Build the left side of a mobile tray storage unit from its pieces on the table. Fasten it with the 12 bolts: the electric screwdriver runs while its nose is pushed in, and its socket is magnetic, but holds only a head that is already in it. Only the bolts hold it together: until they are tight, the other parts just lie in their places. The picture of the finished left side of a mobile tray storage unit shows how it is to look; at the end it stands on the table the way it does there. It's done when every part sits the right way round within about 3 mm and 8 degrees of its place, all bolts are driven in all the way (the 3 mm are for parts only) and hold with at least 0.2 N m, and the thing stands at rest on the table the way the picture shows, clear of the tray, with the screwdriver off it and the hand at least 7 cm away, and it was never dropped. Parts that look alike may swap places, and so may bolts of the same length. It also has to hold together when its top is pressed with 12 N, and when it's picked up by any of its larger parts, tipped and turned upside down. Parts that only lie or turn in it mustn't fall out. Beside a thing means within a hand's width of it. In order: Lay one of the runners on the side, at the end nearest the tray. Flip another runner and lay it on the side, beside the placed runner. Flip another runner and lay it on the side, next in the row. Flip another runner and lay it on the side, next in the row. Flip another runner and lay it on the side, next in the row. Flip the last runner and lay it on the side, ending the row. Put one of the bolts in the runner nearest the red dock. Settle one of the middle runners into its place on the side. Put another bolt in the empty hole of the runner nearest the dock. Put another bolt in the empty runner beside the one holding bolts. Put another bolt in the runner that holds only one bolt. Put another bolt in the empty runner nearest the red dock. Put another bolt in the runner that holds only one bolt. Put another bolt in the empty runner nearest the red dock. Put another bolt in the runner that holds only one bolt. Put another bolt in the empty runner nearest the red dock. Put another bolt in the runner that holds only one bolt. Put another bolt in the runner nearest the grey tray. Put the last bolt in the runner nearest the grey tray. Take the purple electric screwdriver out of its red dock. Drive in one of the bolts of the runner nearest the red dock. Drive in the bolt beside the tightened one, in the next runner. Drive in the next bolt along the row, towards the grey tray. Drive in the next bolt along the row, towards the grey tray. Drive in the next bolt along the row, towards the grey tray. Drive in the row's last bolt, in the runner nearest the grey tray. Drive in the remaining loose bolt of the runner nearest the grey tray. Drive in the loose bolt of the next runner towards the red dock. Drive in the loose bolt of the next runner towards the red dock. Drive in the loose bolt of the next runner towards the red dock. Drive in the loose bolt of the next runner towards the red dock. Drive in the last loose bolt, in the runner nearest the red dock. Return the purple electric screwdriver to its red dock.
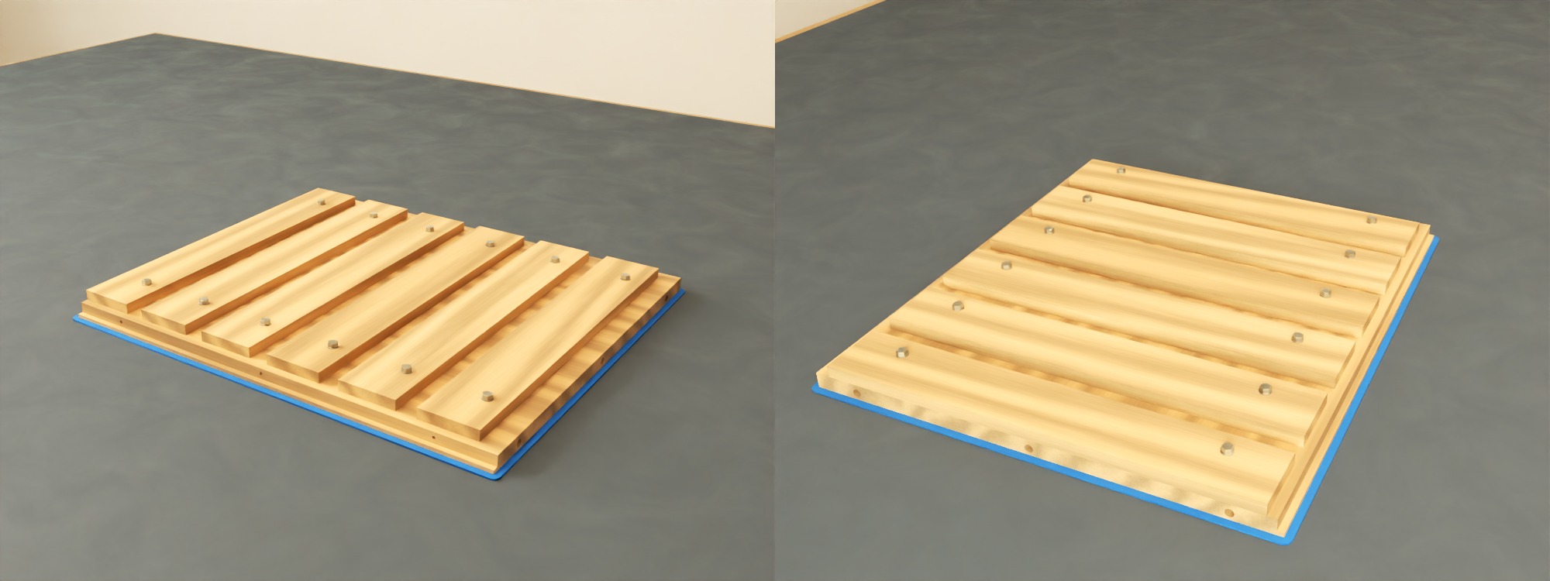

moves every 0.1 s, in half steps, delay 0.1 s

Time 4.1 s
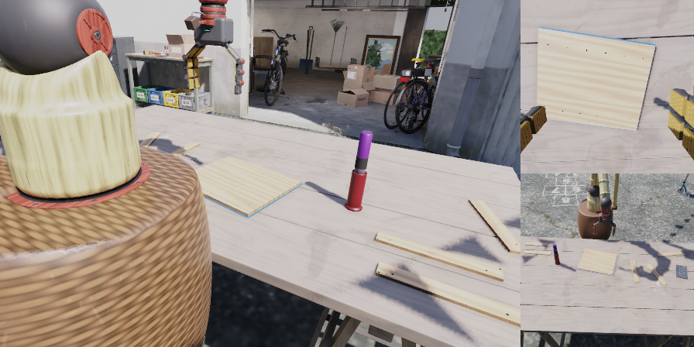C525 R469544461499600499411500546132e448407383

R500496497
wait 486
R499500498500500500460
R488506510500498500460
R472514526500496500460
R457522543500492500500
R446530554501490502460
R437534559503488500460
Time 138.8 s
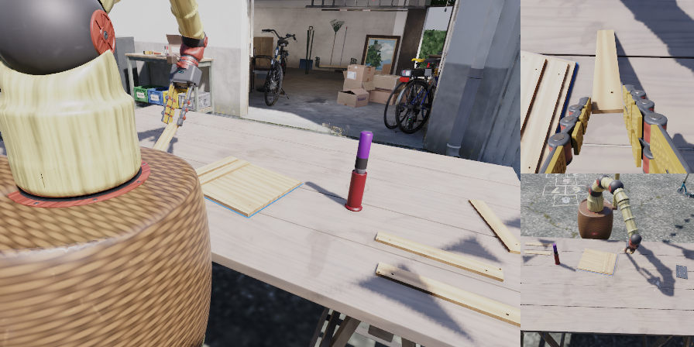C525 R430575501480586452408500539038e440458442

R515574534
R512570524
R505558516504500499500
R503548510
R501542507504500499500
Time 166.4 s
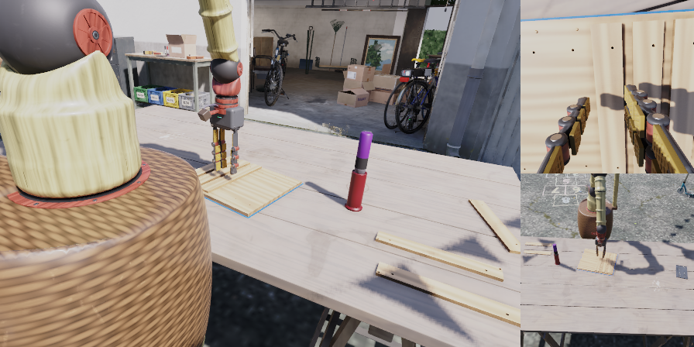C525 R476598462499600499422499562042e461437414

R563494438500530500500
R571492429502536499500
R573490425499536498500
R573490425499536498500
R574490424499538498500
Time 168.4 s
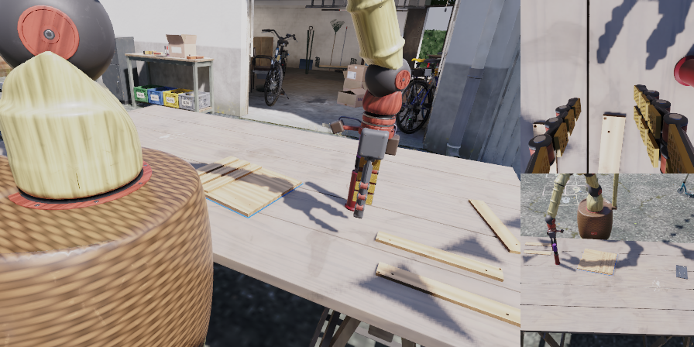C525 R562592402498600501541500591062e505438376

R545494495499514496500
R522494498500508497500
R507494499
hold
hold
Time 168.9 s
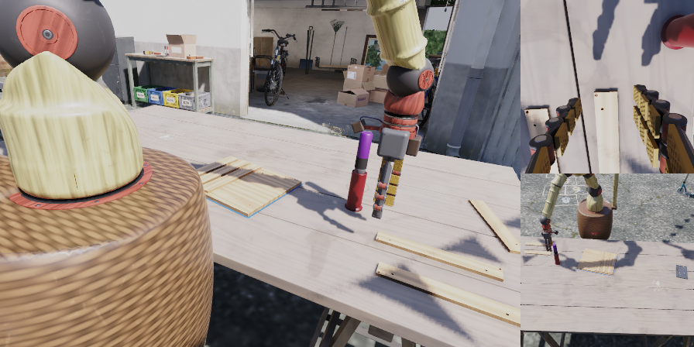C525 R571592401499600501550499587063e510441375

hold
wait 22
R499498498500500500490
R497506497
R498520494
R499534493
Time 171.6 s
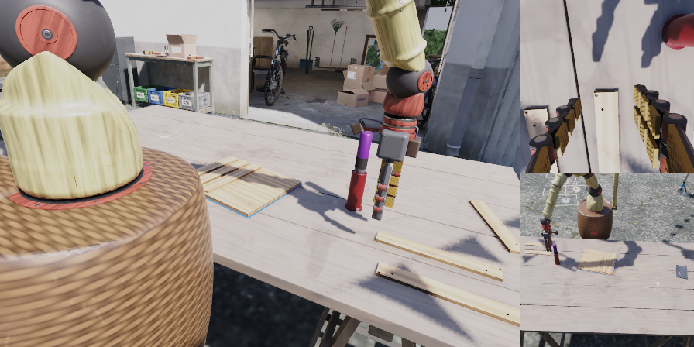C525 R571593401500600501549499587061e510441376

R504544492
R505542493
R499538496
R499528498
R496522498
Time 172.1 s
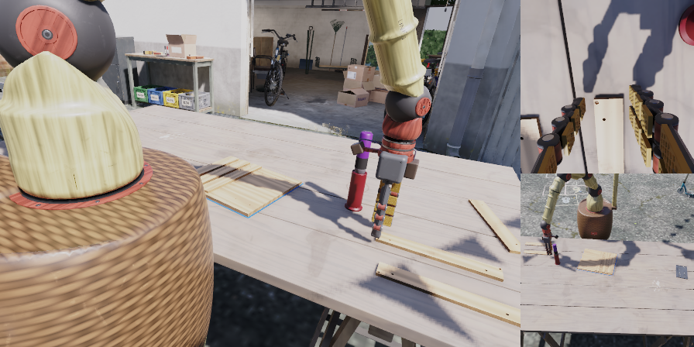C525 R572604400499600501549500587053e515449377

R497512497
hold
hold
hold
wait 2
R497498503
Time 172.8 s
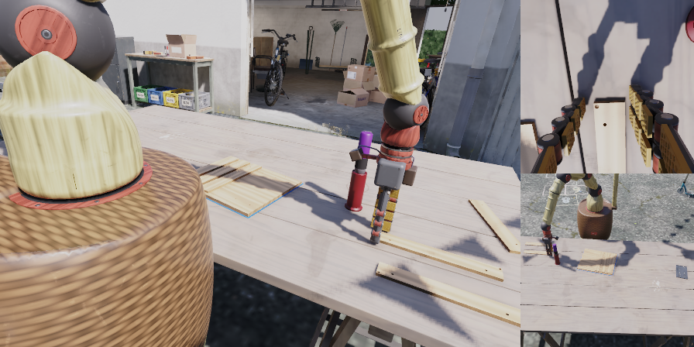C525 R572607399500600501549499587053e517451377

hold
R498500504
R498500501
R499502498
R499502498
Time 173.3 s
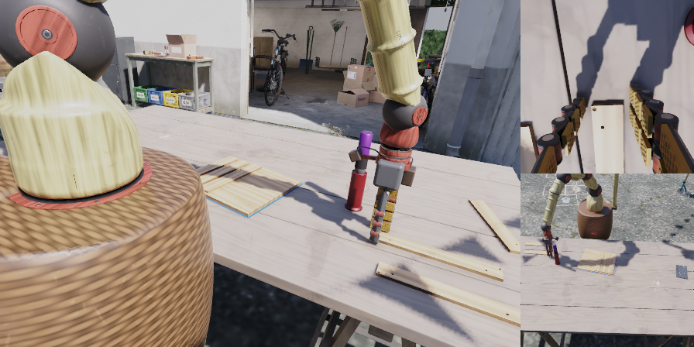C525 R572608400500600501549499587053e517452378

R499502498
R497500500
R497496500
hold
hold
R499496498
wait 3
R497496500500500500484
hold
hold
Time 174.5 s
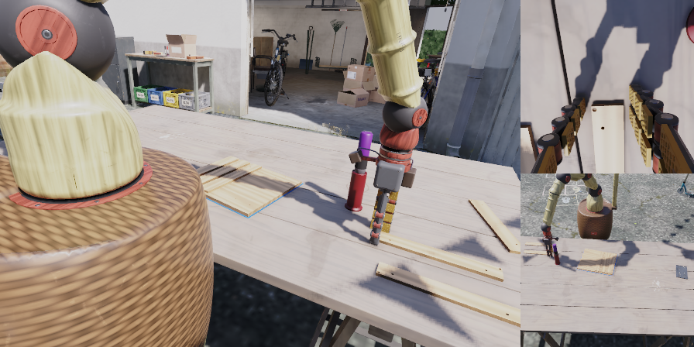C525 R572609400499600501549499587053e517452378

hold
hold
hold
hold
hold
hold
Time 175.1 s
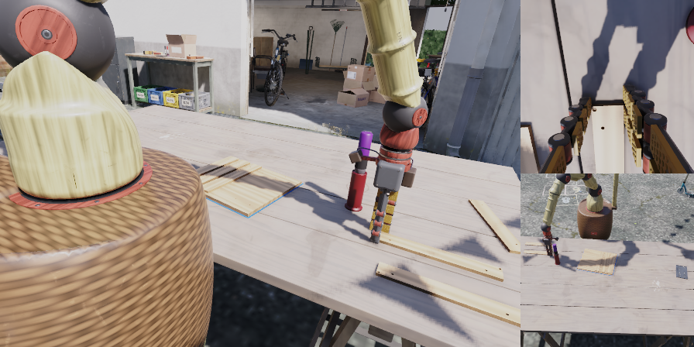C525 R572609400499600501549500587038e517452378

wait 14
R499494498
R497482500
R494464499
R494450499
R494442499
R497424500
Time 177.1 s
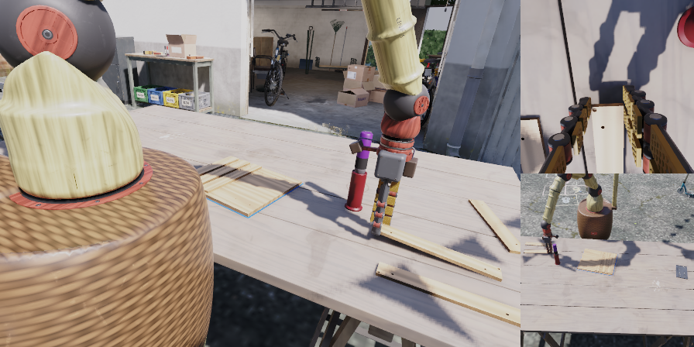C525 R571601400500600501549499587038e515448377

R497406500
R498394501
R497392500
R498390501
R501386502
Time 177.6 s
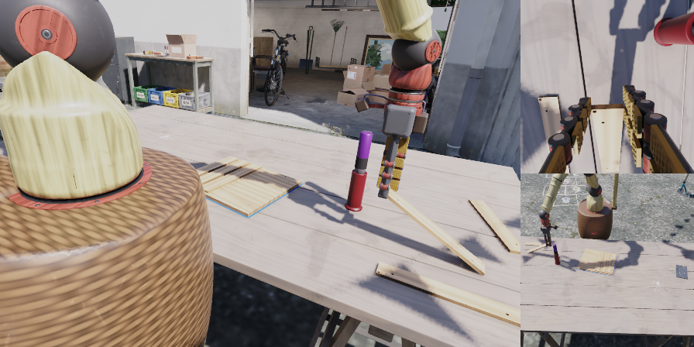C525 R571577400500600501549499587038e504433373

R502386499
R503388497
R504394502500496503500
R509402508500490503500
R520424518501478504500
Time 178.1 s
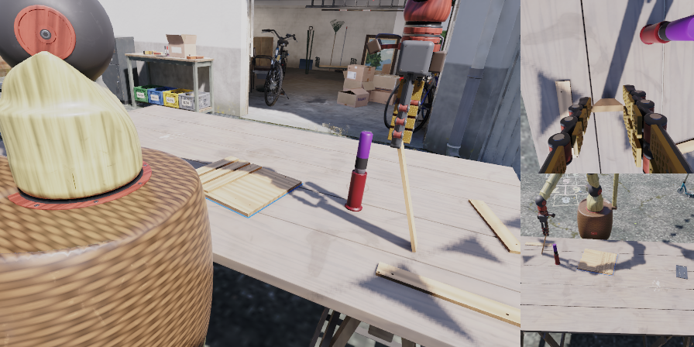C525 R572549401499600502548499588038e493420368

R526450523502468506500
R530476524501462507500
R530488524501462507500
R527494527502462506500
R527494527502462506500
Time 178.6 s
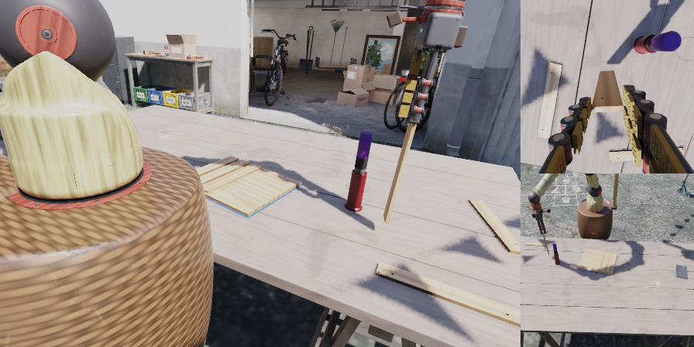C525 R580540407493600501519500598038e497422370

R527494527502462506500
R530498527499462506500
R532500526499462506500
R530500527499460506500
R529498526499462506500
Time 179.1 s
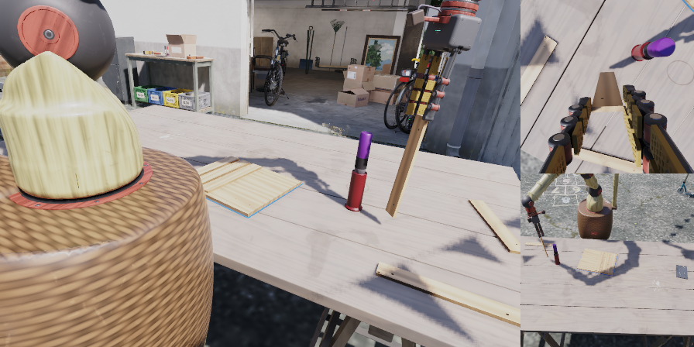C525 R588540414487599498484500599038e507430376

R526498525499462506500
R526498525499462506500
R527498527498462504500
R524498527497462505500
R519500526497462505500
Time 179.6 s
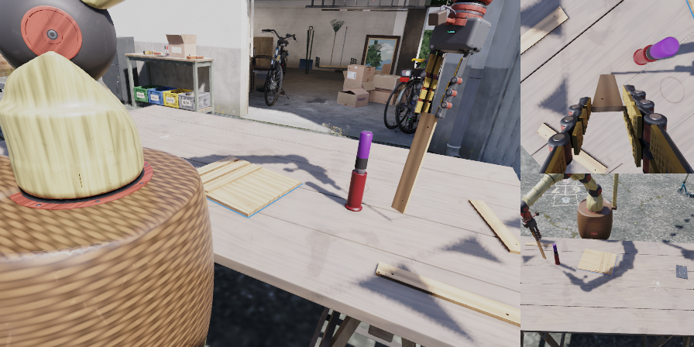C525 R596540421483598491450499587038e516440383

R516500526495462504500
R513498528495462504500
R508496529495462504500
R507496531495462504500
R503496532495462504500
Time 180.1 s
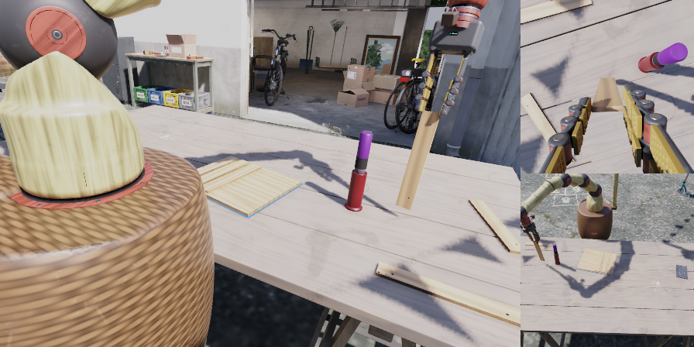C525 R601540429483597481423499564038e521451391

R498498533495462504500
R494498531494462502500
R491496530496462501500
R488494530496462501500
R484496531493462501500
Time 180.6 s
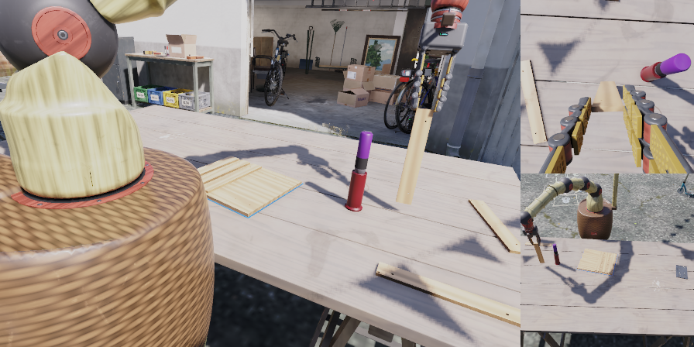C525 R601541437488595472407499536038e521458399

R477498532493462501500
R474498532493462501500
R473496530494460499500
R472494528494462499500
R470494530494462499500
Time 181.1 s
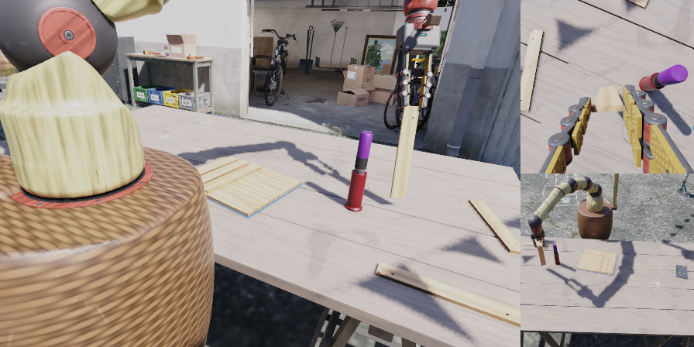C525 R596541447500593463400499498038e515457406

R470498530493462498500
R471498531493462498500
R471496531493462498500
R473496530493462498500
R471496531495462497500
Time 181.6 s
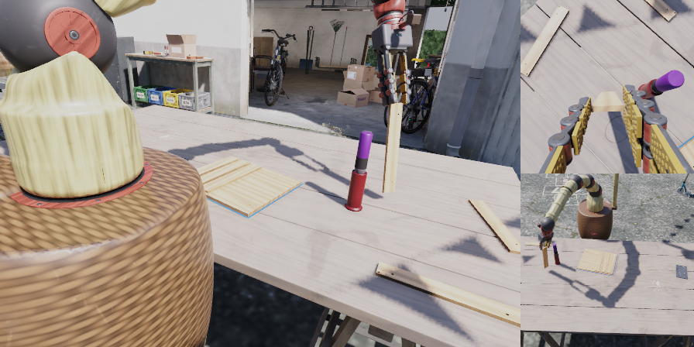C525 R589541455515590460407499463038e506451411

R471494531495462497500
R470496530495462497500
R473498530495462497500
R473498530495462497500
R474498529496464495500
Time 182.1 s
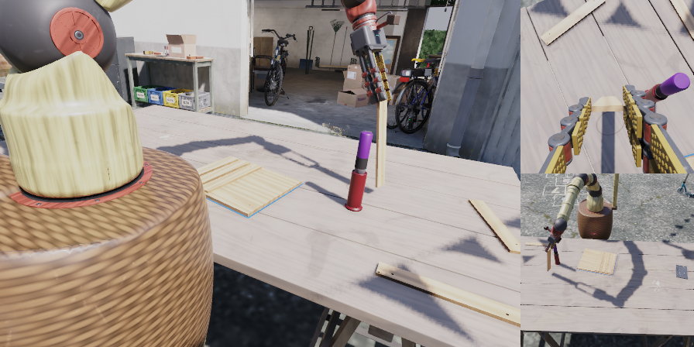C525 R583541463530588463423499436038e497445413

R478496523497470497500
R485496510499482498500
R494496502
hold
hold
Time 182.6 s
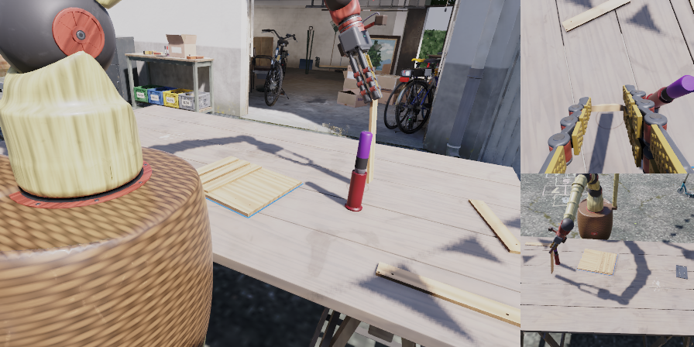C525 R579541468540586468439499421038e491440413

hold
hold
R496506498
R496524501
R481536515
R458538534
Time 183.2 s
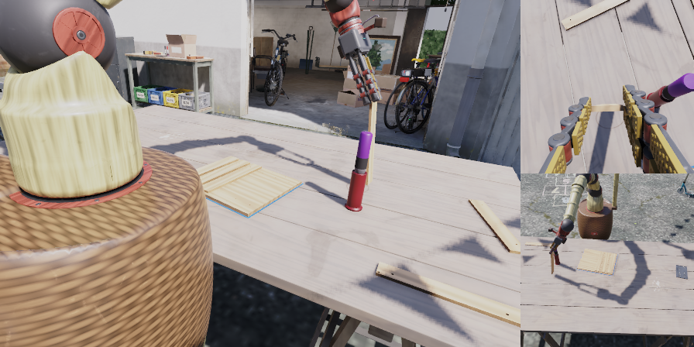C525 R579544468540586468439499421038e491442414

R435530550
R423518555
R421518552
R425522551
R429528553
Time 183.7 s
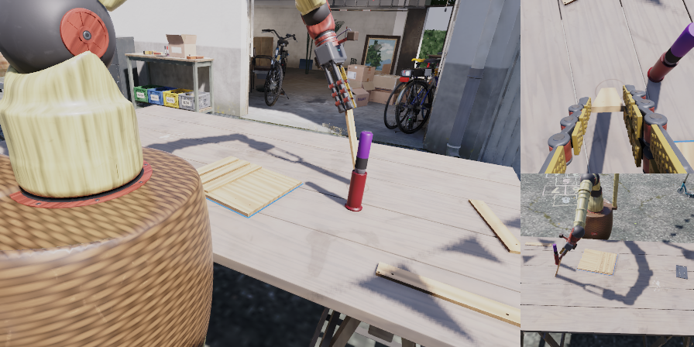C525 R563552481540586468439499421038e485446421

R433532554
R437538552
R439544545
R441552538
R445560534
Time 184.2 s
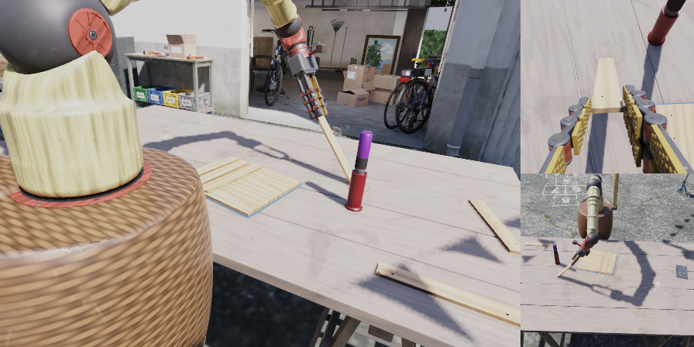C525 R547561494540586468438499421038e478454431

R450568531
R453572531
R459574529
R466574525
R476568517
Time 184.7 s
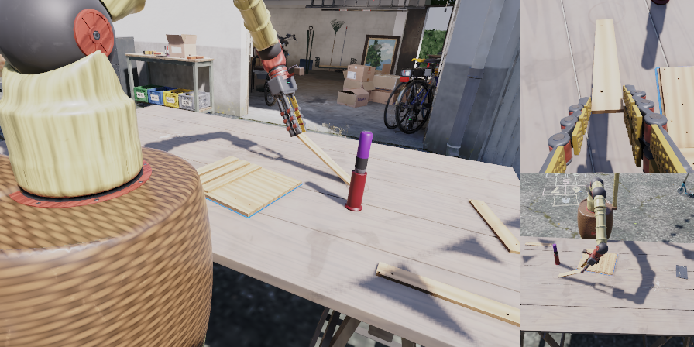C525 R532581504540586467438499421038e473468440

R482560510
R488550507504500502500
R491546505
R494542505503500503500
R493546501503498503500
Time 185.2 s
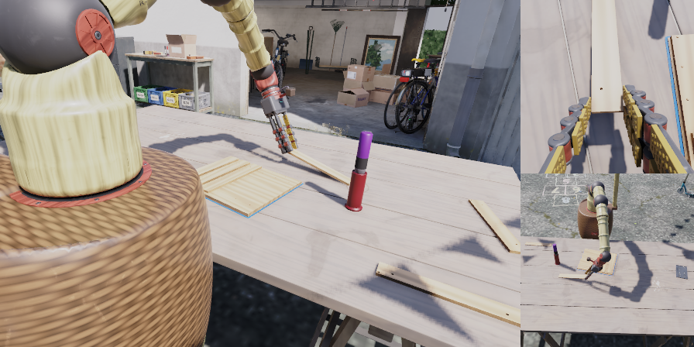C525 R528597508539586468438499421038e472480445

R494538499509498508500
R497528497514500517500
R503512495520500525500
R505506493521500529500
R505500493524500529500
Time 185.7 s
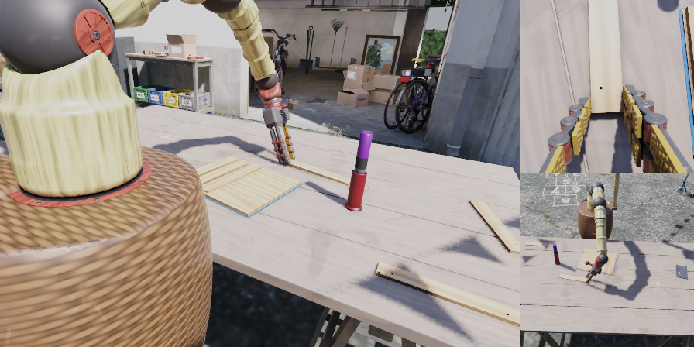C525 R526607509529593476439499421038e475482444

R502502493524500532500
R503502495523500531500
R506500495522500526516
R505502493515500519500
hold
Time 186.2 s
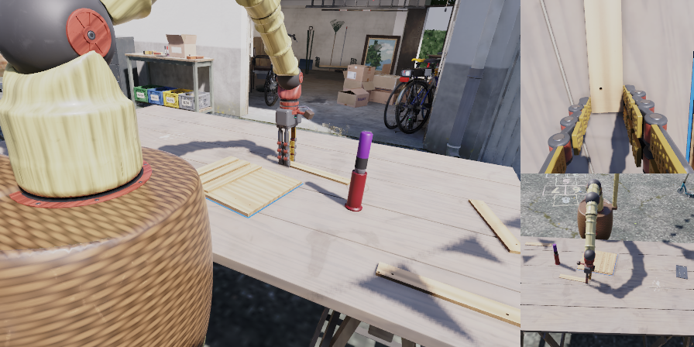C525 R527608508504600496439499421038e486475436

hold
hold
hold
hold
hold
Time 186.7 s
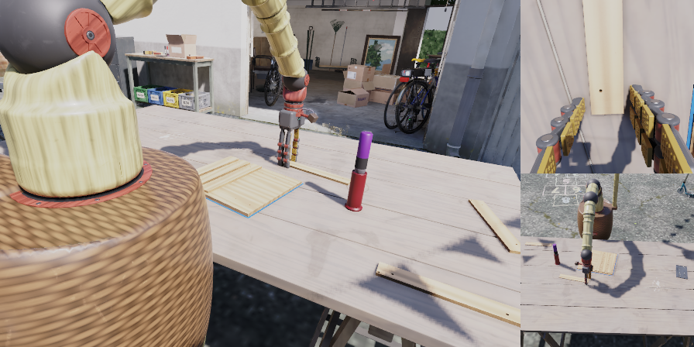C525 R528609508500600499439499421054e487474435

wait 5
R499488498
R499472498
R511454491500500500508
R533444471
R557448453
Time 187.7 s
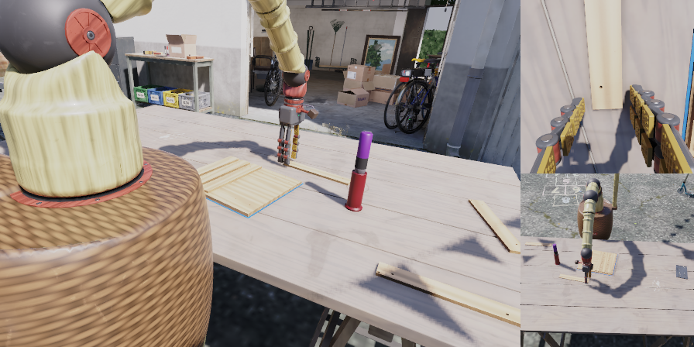C525 R528605508501600499439499421054e487471434

R574466439
R580482437
R580488437
R574490442
R567490446
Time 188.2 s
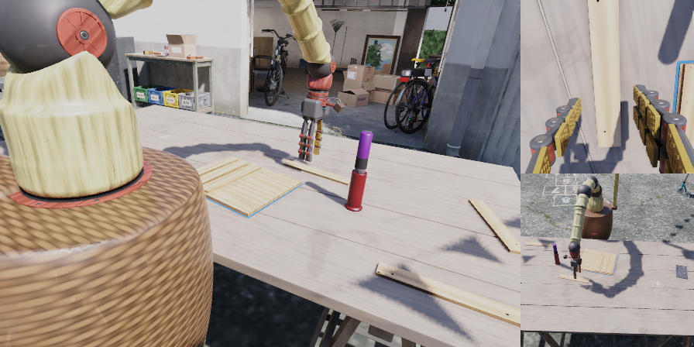C525 R545596495500600499439499421062e496464425

R556492454
R541494464
R524496478
R510496490
hold
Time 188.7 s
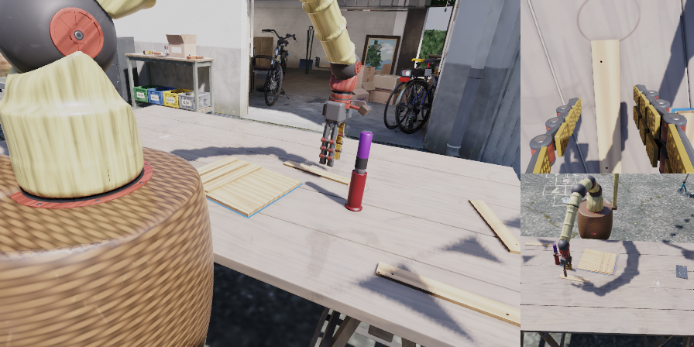C525 R561595482500600499439499421062e503464419

hold
hold
hold
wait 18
R497496500500500500490
R493504504
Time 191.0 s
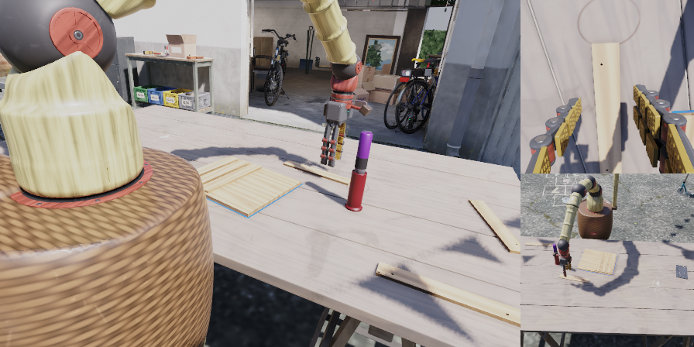C525 R561595482500600498439499421062e503464419

R485518510
R479532515
R477538516
R482536510
R490530503
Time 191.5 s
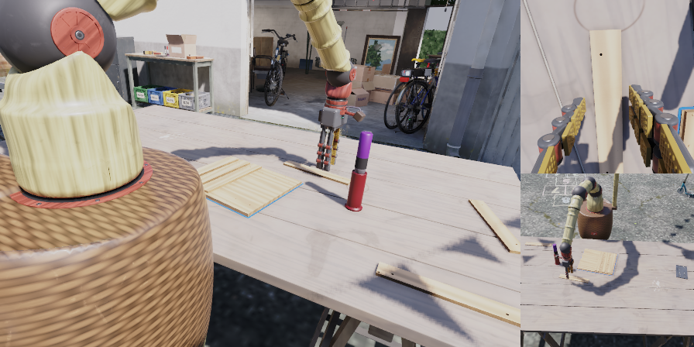C525 R557602485500600498439499421052e503469422

R497516500
hold
R499496498
hold
hold
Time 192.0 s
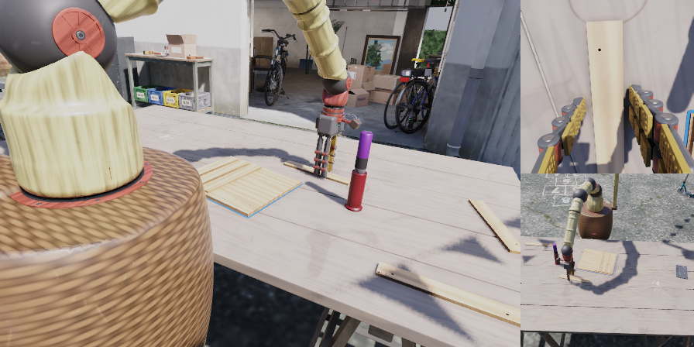C525 R556607486500600498439499421052e503472423

hold
R499498498
R500500497
R500502497
R499504496
R497502497
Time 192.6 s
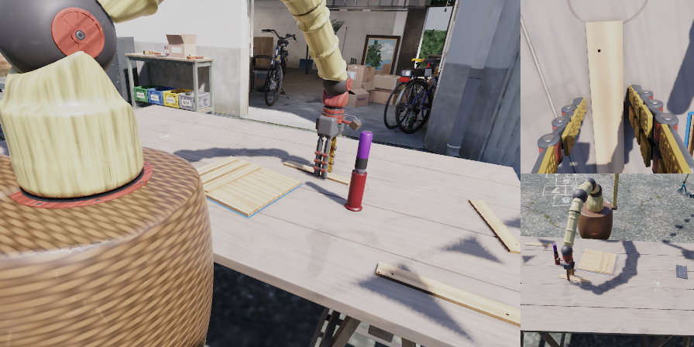C525 R556608486500600498439499421052e503472423

R497502497
R497502500
R497504500
R500502500
R499496498
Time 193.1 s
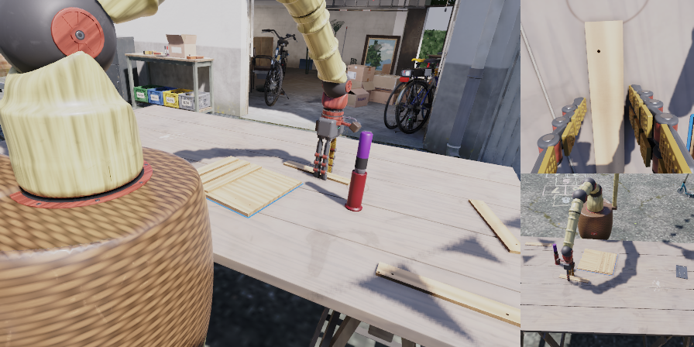C525 R556609486500600499439499421052e503473423

R497496497
hold
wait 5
R499492498
R500490497500500500479
R500490497
